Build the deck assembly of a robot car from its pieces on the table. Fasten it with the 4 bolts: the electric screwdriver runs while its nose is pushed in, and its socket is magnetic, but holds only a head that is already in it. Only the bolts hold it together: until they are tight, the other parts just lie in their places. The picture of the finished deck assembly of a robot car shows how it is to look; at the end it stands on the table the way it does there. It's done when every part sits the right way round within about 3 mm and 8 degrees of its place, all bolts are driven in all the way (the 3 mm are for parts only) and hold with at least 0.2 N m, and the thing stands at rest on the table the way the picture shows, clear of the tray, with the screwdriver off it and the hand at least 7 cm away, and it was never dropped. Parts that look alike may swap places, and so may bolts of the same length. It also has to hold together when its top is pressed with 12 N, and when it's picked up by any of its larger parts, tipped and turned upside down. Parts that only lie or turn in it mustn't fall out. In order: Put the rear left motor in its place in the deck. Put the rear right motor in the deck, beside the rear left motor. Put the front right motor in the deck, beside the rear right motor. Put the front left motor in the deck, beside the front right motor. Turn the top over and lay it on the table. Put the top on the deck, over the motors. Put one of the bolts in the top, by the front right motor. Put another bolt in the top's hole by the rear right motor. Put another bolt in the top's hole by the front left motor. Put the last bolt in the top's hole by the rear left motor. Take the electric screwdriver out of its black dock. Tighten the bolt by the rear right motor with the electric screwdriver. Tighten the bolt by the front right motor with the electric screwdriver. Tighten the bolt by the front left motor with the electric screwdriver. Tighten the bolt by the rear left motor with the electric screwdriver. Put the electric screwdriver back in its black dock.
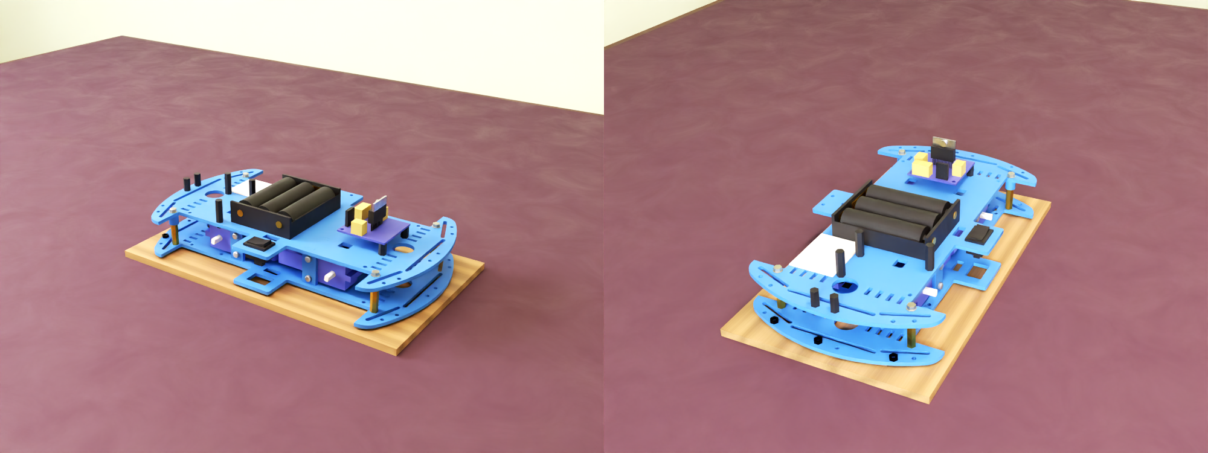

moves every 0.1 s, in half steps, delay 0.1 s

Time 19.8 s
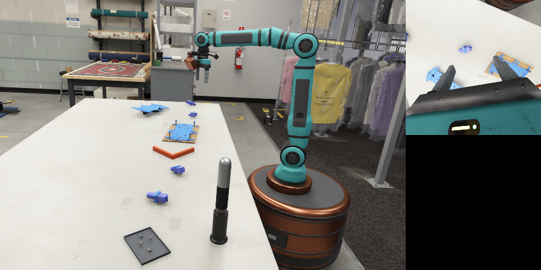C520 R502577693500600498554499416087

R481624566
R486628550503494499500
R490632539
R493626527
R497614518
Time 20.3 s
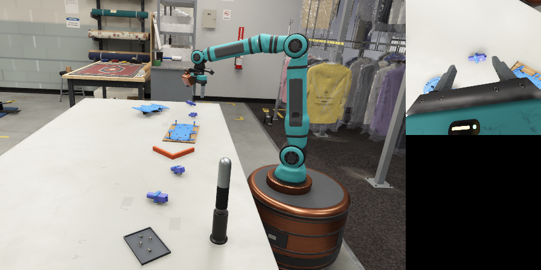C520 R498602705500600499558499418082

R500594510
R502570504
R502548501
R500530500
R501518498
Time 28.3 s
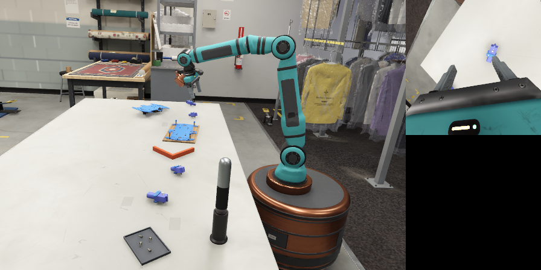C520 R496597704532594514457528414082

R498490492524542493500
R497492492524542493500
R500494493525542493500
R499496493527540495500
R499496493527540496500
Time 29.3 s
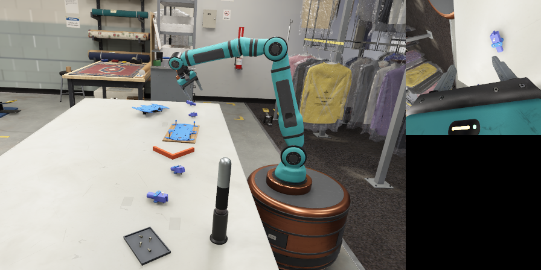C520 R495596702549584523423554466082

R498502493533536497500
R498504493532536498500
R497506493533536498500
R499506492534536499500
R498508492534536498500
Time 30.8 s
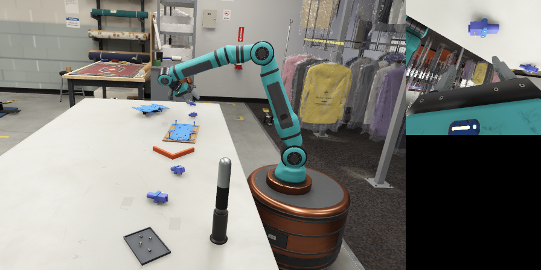C520 R492606698571562533434543562082

R501562496527518501500
R501556496
R501544498
R501530498
R501520498
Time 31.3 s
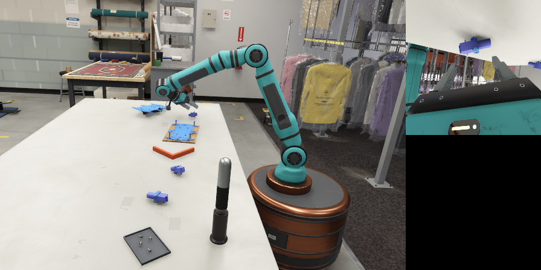C520 R492618698575556534442531576082

R501510498
hold
hold
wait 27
R501500498
R501504498499500502500
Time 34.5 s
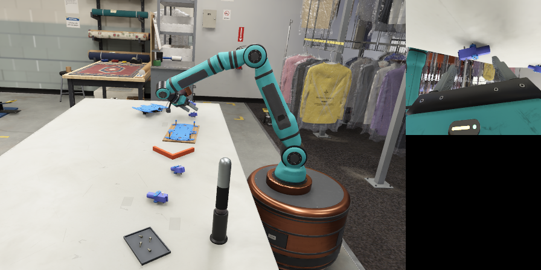C520 R492621698575557534442531576082

R501514498
R504520498
R504522498
R503518500
hold
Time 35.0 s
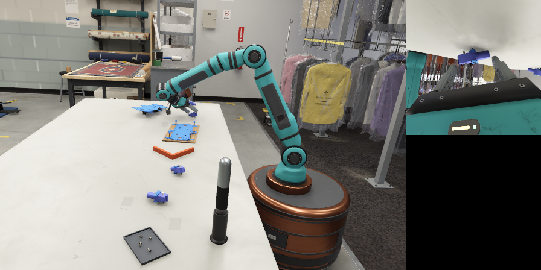C520 R492624698575557534442531576082

R501504498
hold
R501498498500500500493
hold
R503498500500500500493
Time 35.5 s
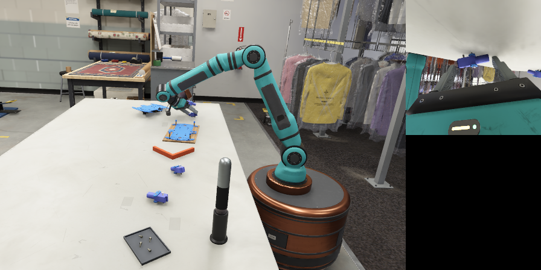C520 R492625698575557534442531576075

hold
R503498500500500500493
hold
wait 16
R502494497
R502484497
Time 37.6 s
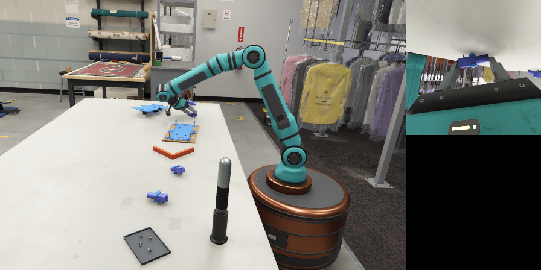C520 R492625698575557534442531576070

R502468494497498500500
R500450487487492497500
R496440479475486493500
R492442471466480491500
R490450465461476491500
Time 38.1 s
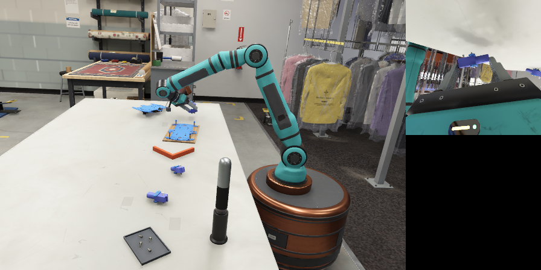C520 R492618696574558533439538570070

R490458461460476491500
R490464459459474490500
R490470456459474491500
R489474455460474491500
R488478452458474493500
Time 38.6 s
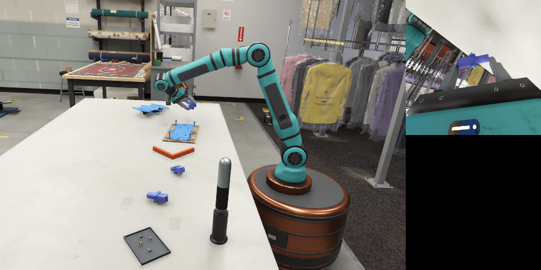C520 R489611688573562529433559544070

R487480452459474494500
R488484450459474494500
R487488449461474495500
R485490448460472494500
R486492446460472495500
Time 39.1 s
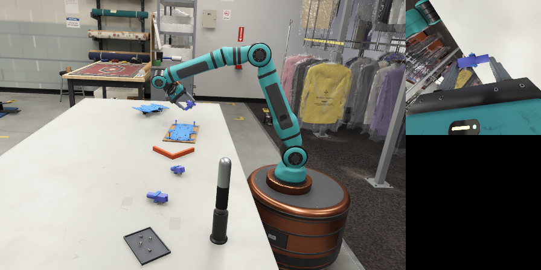C520 R486608679571566524430571513070

R485492446461472495500
R486494444460472495500
R486496445460472495500
R487498445460470496500
R486498446462470496500
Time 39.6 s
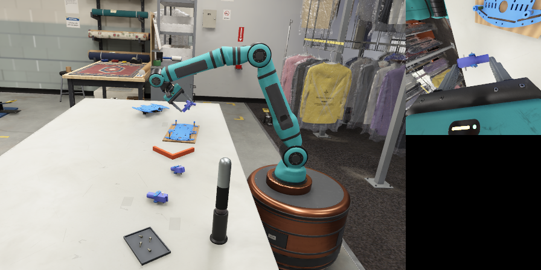C520 R483607668569569520434572479070

R486500446462470498500
R486500446461470498500
R486502447462470498500
R486504448461470499500
R487506446462470498500
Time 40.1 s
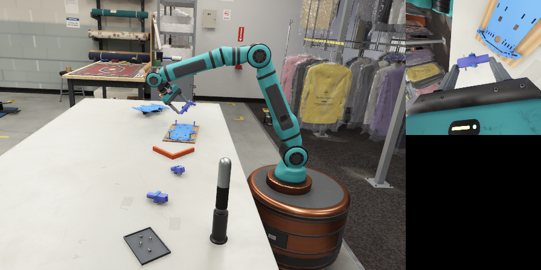C520 R480608657567572516444563447070

R486506446463470500500
R486506446463468500500
R485508449463468500500
R486508449462468500500
R486512450462468501500
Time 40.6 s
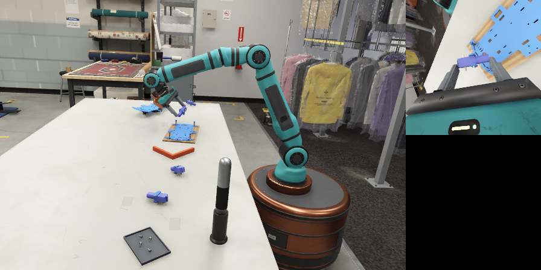C520 R476610647565575511459547421070

R487514451463468502500
R487516453464468502500
R488520453465468502500
R489524457463466503500
R491532461466468504500
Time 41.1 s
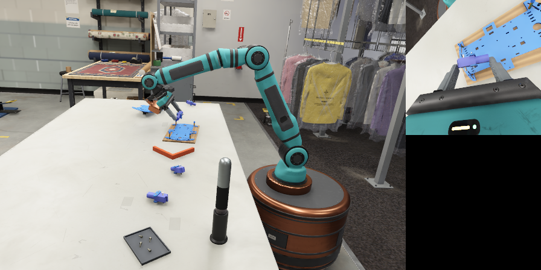C520 R473613637562578506480524405070

R492540471472476503500
R495542478482484502500
R497536488
R500526494
R500516498
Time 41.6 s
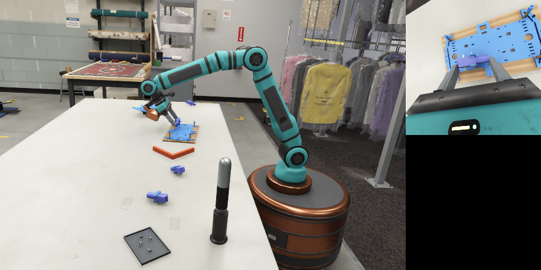C520 R472621632561579503493509401070

R502512500
R502506500
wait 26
R502498500
R502502500500498502500
R502504500
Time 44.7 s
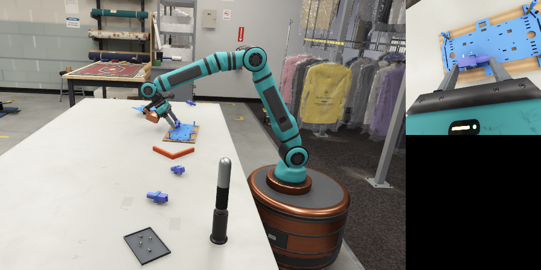C520 R472623632560580503493509401070

R502506500
R502506500
R502504500
R502502500
R504500500
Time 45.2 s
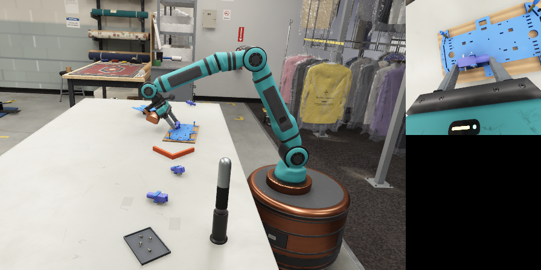C520 R472625632560580504494509401070

hold
R506500500
hold
R506500500
hold
R504498498
R504498496
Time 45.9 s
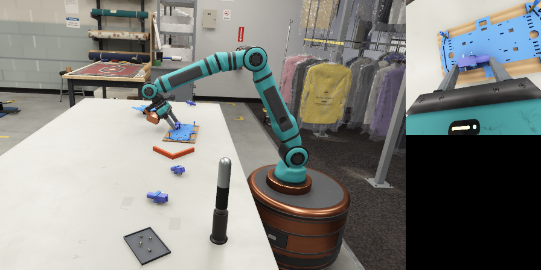C520 R472625632560580504494509401070

hold
R504500494498500500500
R502500496494500500500
R502500498490500501500
R500500502486500501500
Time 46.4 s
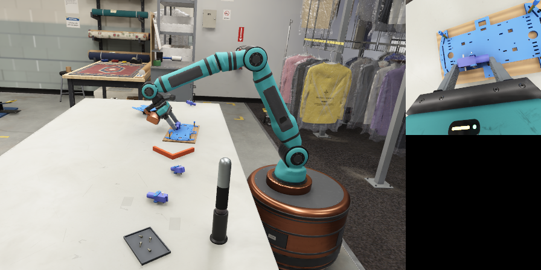C520 R472625631560580503494508400070

R500500502486500501500
R500500504490500501500
R500500504494500500500
hold
hold
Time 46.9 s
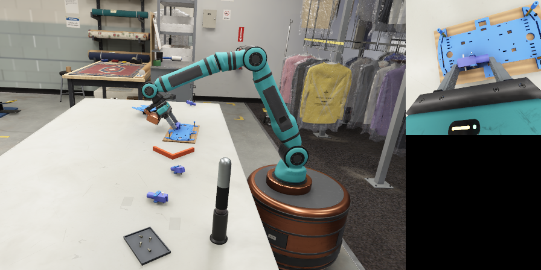C520 R472626632560580497494500400070

hold
hold
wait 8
R500498502500500502514
R500498502500500502510
hold
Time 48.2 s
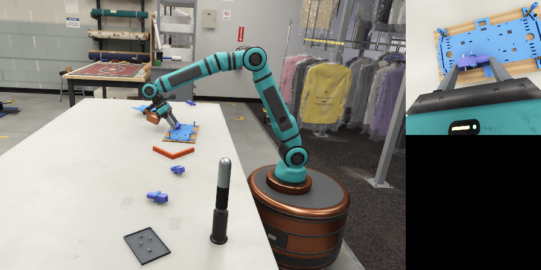C520 R472626632559580496494499400082

hold
hold
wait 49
R502490500
R502480500
R502460504502500500500
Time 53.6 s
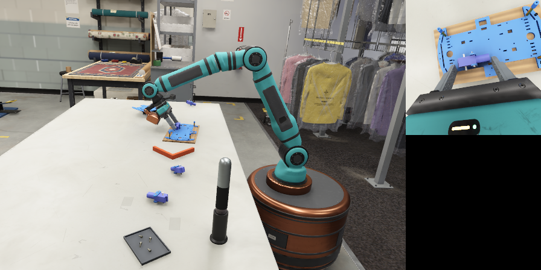C520 R472626632559581496494499400080

R505438510504502502500
R508428532508510506500
R512430559515520511500
R517444591519530515500
R520458613522534518500
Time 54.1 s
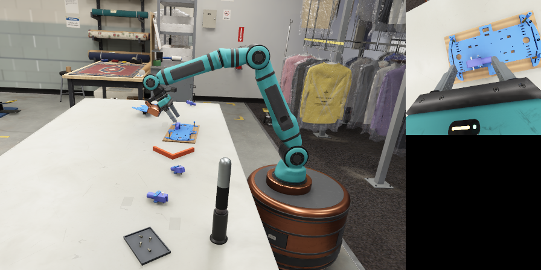C520 R473615636557582497490503401080

R523470624523536519500
R523476632522536518504
R523482635522534519500
R523486637521534519500
R525490638518534519497
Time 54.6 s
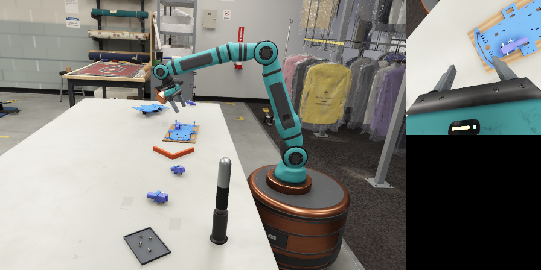C520 R477609660545589497465514408084

R524492638516534517500
R526494637515534517500
R526494635516534516500
R525496637515534516500
R524500637515534517500
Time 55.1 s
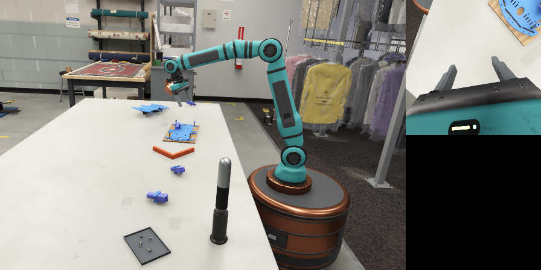C520 R481608688534594497442518421081

R524502639512534518500
R524504638512534519504
R524504638510534518500
R522506639511536518500
R521508639509536517497
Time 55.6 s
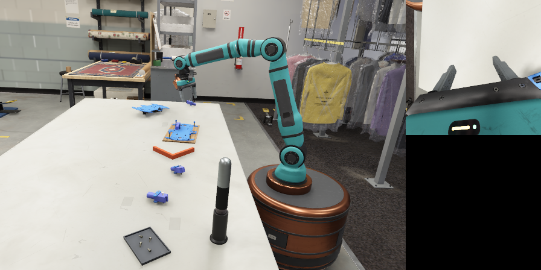C520 R486609716522598498422516439085

R519512636509538519500
R520516635507538519500
R521522632507540520500
R519528622507538519500
R517534606504536517500
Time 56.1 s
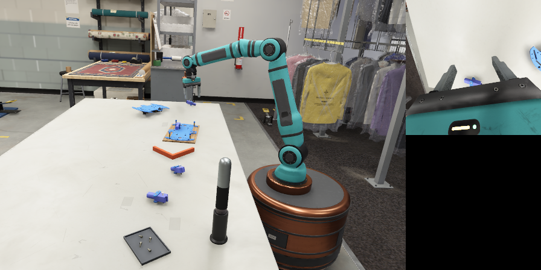C520 R489612743509600498408508462082

R513538579504528512500
R510536553504518509500
R505530528503510505500
R505522513
R503516507
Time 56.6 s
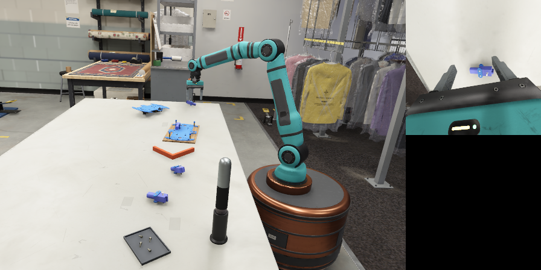C520 R492619759500600500402500480082

hold
hold
hold
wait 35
R502496498502500502503
R500498500507502505500
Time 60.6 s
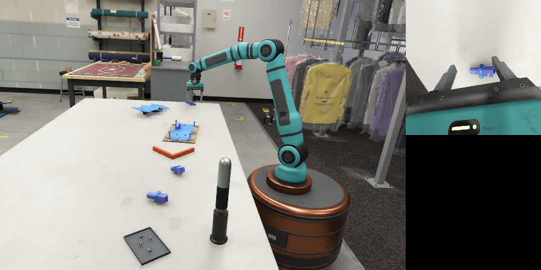C520 R492621760500600500402500480082

R497498504516504509493
R493500505526506513493
R490498508535508517500
R490498510539508519493
R488496510543508522500
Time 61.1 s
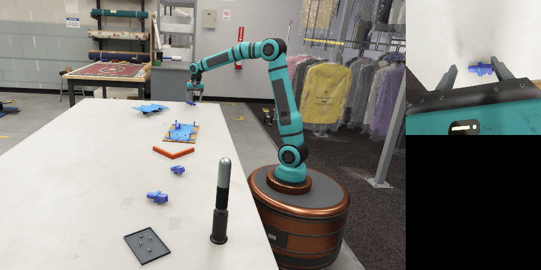C520 R491622761494599512402496483078

R488496510543508523493
R488494510543510523493
R488494510543510523495
R488494510543508522494
R489494511543508522500
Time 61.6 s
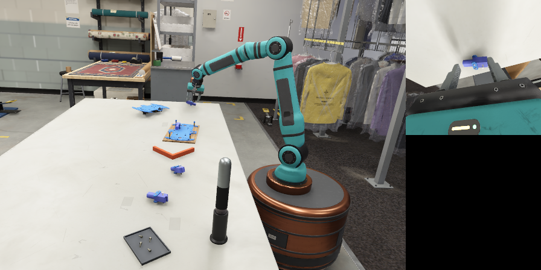C520 R488621764482590540402486487062

R489492509544508522496
R489490509544508522500
R489490507540508521500
R489492507536506519500
R492492503528506516496
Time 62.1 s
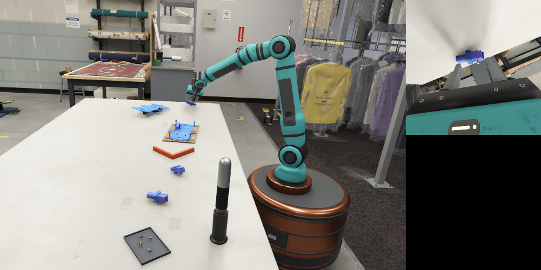C520 R486621766474571566404476487054

R495494503522504513500
R496492501515502510500
hold
R500496498
hold
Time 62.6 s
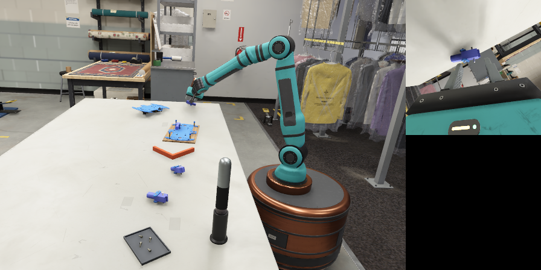C520 R484620767470558576406470486050

hold
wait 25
R502488500
R502476500
R502452500
R502432498
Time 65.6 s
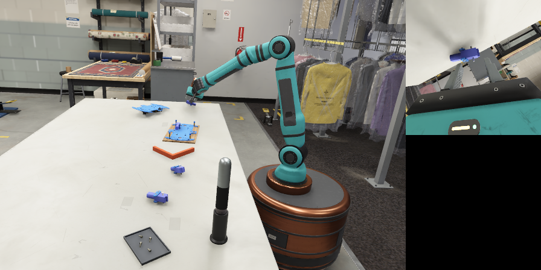C520 R484619767470558576406469486050

R502406498
R502390498
R502422498
R502478498
R502542500
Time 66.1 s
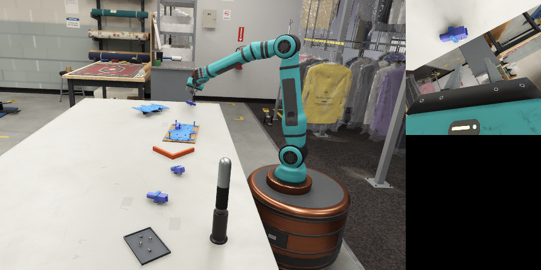C520 R484602767470557576406469486050

R502584500
R502598498
R502592498
R503572496
R503552496
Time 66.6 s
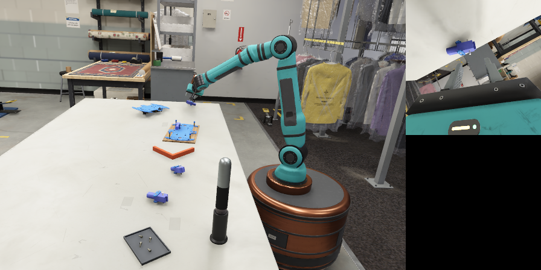C520 R484616767470558576406469486050

R503536496
R500522498
hold
R502504498
hold
